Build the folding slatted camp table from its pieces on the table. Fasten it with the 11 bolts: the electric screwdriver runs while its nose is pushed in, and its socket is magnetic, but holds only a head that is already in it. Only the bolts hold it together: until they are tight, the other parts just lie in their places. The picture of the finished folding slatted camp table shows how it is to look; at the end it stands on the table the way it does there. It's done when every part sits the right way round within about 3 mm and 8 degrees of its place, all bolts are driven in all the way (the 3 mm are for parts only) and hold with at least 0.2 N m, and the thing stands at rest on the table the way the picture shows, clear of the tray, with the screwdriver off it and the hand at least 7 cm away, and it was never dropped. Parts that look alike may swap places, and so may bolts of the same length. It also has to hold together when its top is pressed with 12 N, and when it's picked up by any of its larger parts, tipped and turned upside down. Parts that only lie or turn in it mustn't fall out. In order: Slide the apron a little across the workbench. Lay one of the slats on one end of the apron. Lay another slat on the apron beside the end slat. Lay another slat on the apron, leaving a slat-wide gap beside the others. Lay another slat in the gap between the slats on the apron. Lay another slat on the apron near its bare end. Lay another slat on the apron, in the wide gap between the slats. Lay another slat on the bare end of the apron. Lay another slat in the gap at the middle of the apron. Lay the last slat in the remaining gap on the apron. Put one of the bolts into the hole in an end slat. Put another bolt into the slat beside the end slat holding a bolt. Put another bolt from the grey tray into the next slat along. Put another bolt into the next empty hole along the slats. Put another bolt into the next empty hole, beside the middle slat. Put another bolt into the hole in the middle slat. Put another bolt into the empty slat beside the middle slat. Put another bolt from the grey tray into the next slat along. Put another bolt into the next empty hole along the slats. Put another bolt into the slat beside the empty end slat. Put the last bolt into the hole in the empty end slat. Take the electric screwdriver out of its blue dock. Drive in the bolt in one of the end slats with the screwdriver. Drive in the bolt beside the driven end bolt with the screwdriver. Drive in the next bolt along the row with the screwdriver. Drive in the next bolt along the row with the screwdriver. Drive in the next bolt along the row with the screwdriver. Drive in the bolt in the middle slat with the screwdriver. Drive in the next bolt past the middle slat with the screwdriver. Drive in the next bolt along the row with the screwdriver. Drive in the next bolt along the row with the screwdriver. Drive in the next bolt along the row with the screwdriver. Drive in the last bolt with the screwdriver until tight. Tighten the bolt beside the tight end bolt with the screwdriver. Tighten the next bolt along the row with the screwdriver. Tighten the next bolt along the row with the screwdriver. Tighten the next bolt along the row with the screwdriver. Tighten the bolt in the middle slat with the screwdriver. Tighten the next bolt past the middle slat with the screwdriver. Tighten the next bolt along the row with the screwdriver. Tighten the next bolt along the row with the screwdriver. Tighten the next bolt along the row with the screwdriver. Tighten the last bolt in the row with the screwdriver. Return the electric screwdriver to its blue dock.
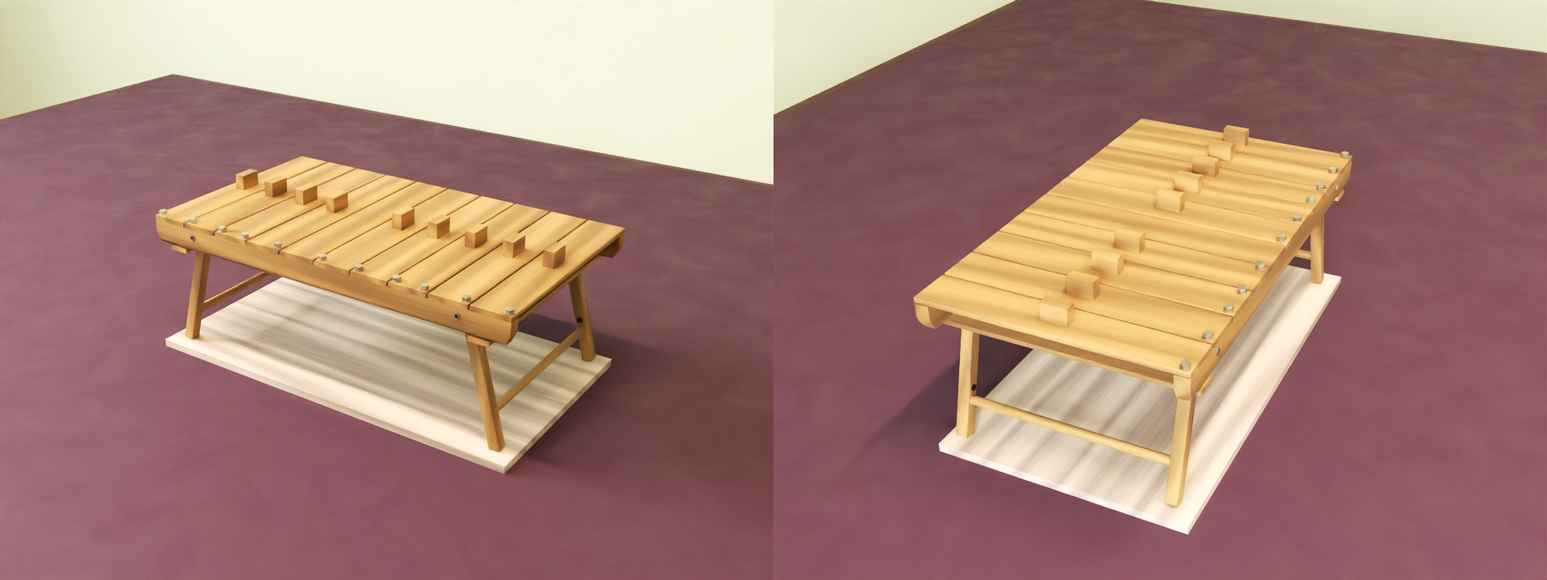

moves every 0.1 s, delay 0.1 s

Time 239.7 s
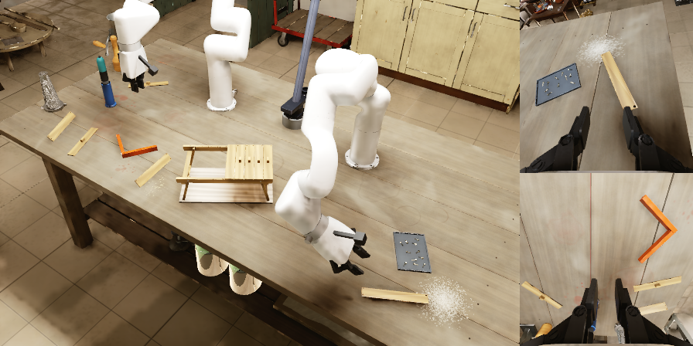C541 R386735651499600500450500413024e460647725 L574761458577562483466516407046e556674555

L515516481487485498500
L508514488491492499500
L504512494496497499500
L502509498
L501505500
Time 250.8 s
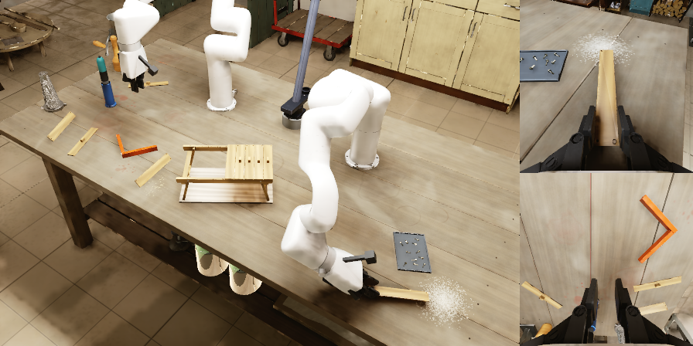C541 R386735651499600500450500413024e460647725 L579771451581558488486500401029e554684549

L483465521504499510500
L477464526506499513500
R503498497499500499500 L476464530507499514500
R507496493498500497500 L476462530507498515500
R514492485497499495500 L474463531507499515500
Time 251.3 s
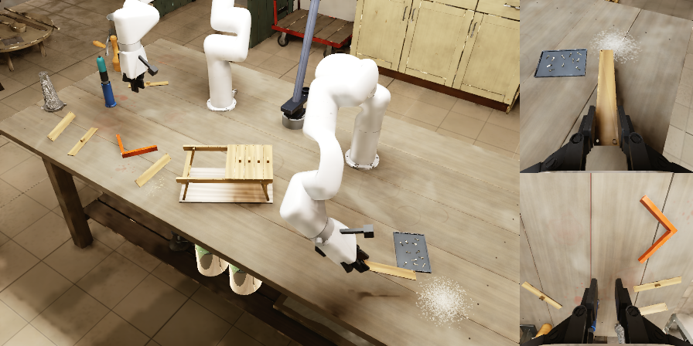C541 R387734651501600499450500413024e459647725 L569753463567574495486505401029e562664560

R522490478495499493500 L475463532508499515500
R529487471493499491500 L474462531508499515500
R533484468492499489500 L475463531508499515500
R536483465492498488500 L474463531508500516500
R538484465491498487500 L474462532508500516500
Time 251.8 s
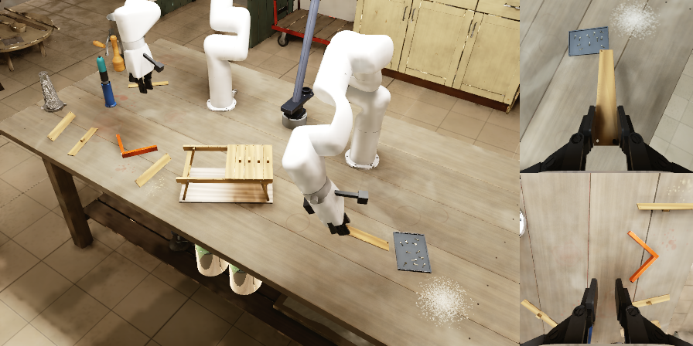C541 R400728638515598489452498412024e456648727 L556735479545589505484514402029e572652571

R538486465491498487500 L474462531508500515500
R537486465491499487500 L474461531508501516500
R538487464491499487500 L473463532508501517500
R538489464491499487500 L474467533508501517500
R538491464490500487500 L471476536509502518500
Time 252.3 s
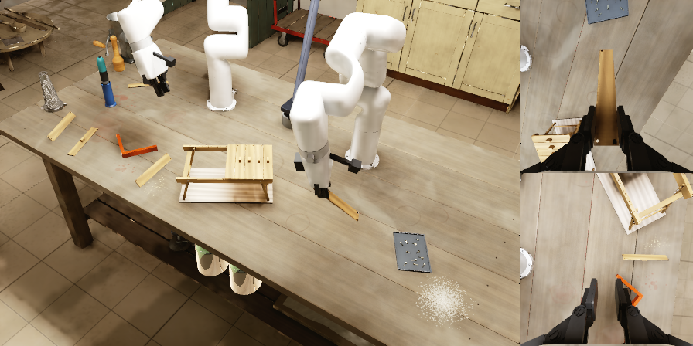C541 R419721619536590476453495412024e451648725 L543716496519597516478520405029e580646580

R538493463490501487500 L469483539509503519500
R538495463491501487500 L467493541509503521500
R539496463492501487500e485498488 L464496543508503523500
R539497463492502486500 L463499545508504524500
R538499464492503485500 L463499544508504524500
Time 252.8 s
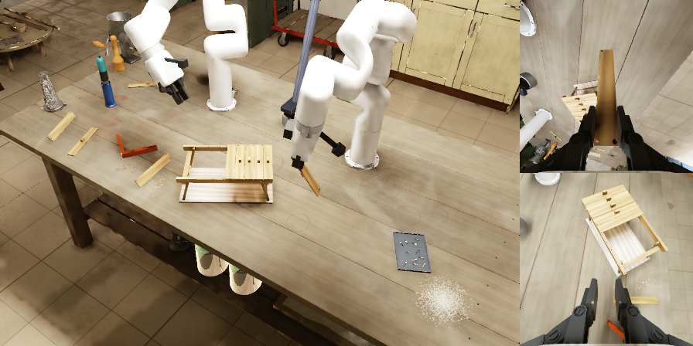C541 R439717600555575463451493413024e444646719 L526710516486594530465523409029e590642589

R539501464493503485500 L464499544508503524500
R537501464494504485500 L464499544507503525500
R537503464494504486500 L464499545506503525500
R533505467495504487500 L465501543506503525500
R532508471496503490500 L465504543506503524500
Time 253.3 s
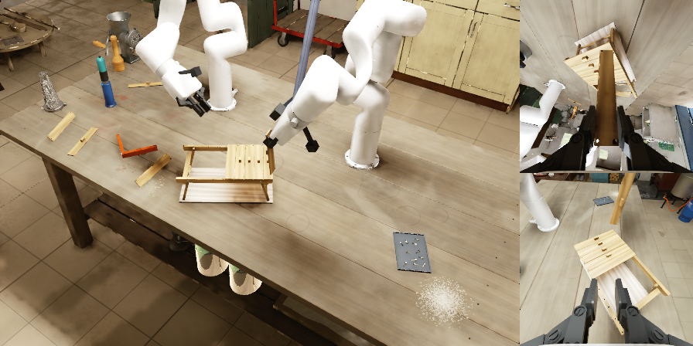C541 R459718582570555453446497416024e442644703 L507709539451577542450515415029e598641598

R528510475497502493500 L466508541505502524500
R523511481498502496500 L469511537504501522500
R518510486 L474515532504500519500
R512508491 L481513523503500514500
R509507494 L488511515502500509500
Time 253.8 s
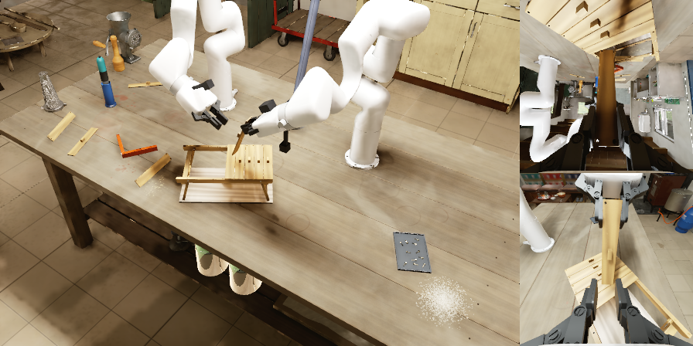C541 R472722572573547450444499417024e449642691 L491714558429551549444502417029e600641600

L494505506
hold
R499500500
R500500500 L500500500
hold
hold
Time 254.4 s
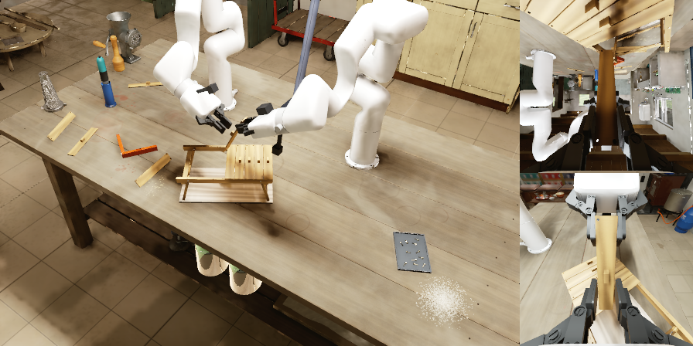C541 R473723571573547450444499417024e450641690 L489716560427546550444500417029e599641600

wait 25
R501501499500500500503
R502501499
R504502497500499499496
R506503495
R509505494
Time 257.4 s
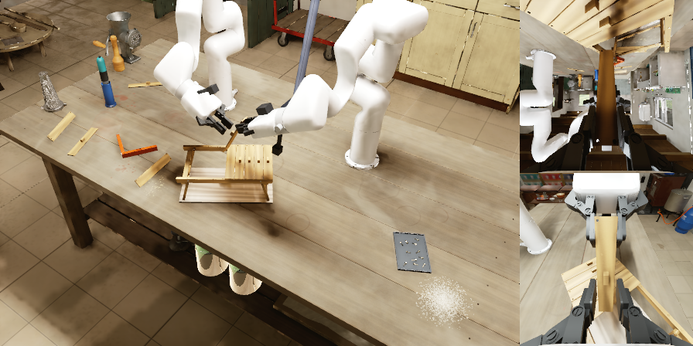C541 R475724570574546451444500417025e452641687 L489716560427546550444500417029e599641600

R509505494501500500500
R508505495
R506504497
R502502498
hold
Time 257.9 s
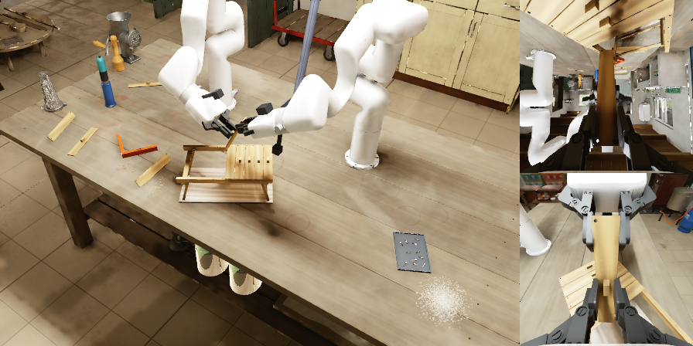C541 R478726567574546451444501417020e456641684 L489716560427546550444500417029e599641600

hold
R500499500
R500499500500500500480
hold
hold
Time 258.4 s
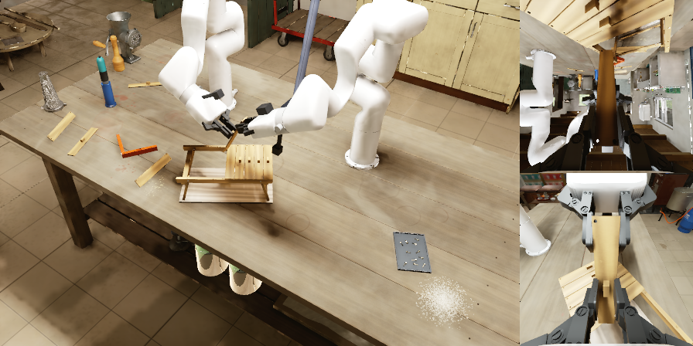C541 R478726567574546451444501417019e456641684 L489716560427546550444500417029e599641600

hold
hold
hold
hold
hold
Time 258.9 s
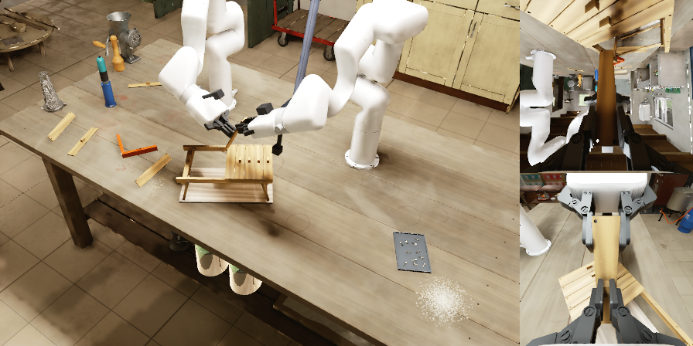C541 R478726567574546451444501417007e456641684 L489716560427546550444500417029e599641600

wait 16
L500500500500500500514
L500500500500500500513
hold
hold
hold
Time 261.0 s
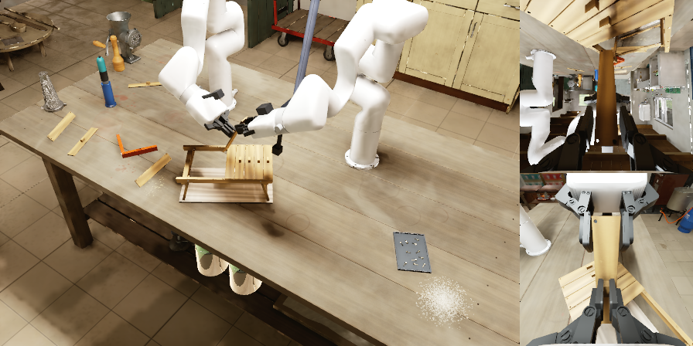C541 R478726567574546451444501417007e456641684 L489716560427546550444500417043e599641600

hold
hold
L501499500
L503498498
L507495495
L512492491500500500496
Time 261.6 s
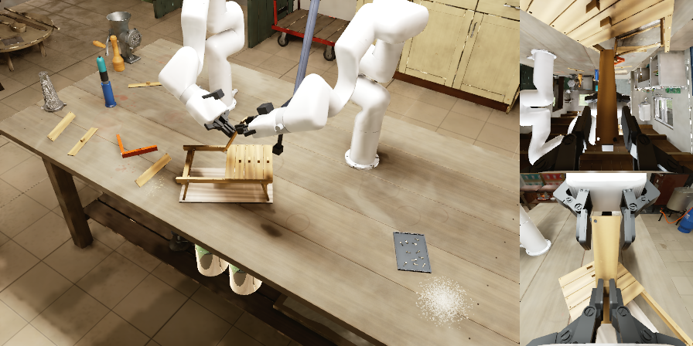C541 R478726567574546451444501417007e456641684 L490715560427546550444500417042e600641600

R499500500502501499500 L519490487500499499500
R498501500505503498500 L525492485500499496493
R496501500511506496500 L532494483499498492504
R495501499518510495500 L537497481499497487500
R493501498524515493500 L542499480499495484497
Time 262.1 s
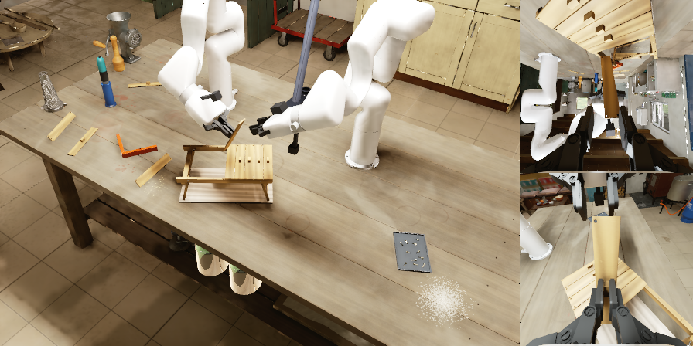C541 R477727567572550452438516423007e456641684 L504711552430554547447504415035e605641604

R492501499528518492500 L546502479498493481494
R491502500529520492500 L547503479498492480500
R490502499529521492500 L547505479498491479495e509503510
R491503499530523492500 L549507478498489479500
R490503499529524492500 L548509479498489480500
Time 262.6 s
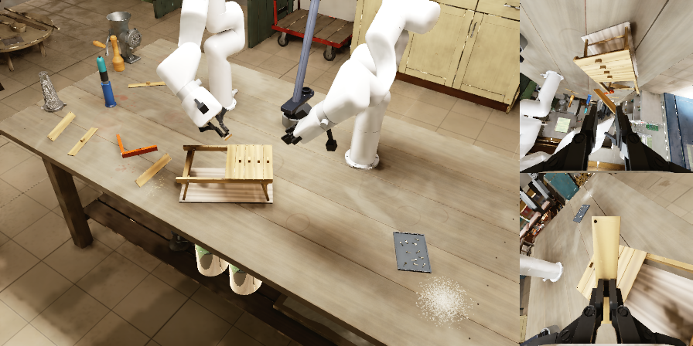C541 R472728567564564457423555468007e456641685 L528713541446576535465517408025e611642611

R491503499528525493500 L548512479498488480500
R491503499528525493500 L548514478498487480500
R490502499527526494500 L547515479497486480500
R490503499526527494500 L546516480496486481503
R491503498525528495500 L546518480495485482500
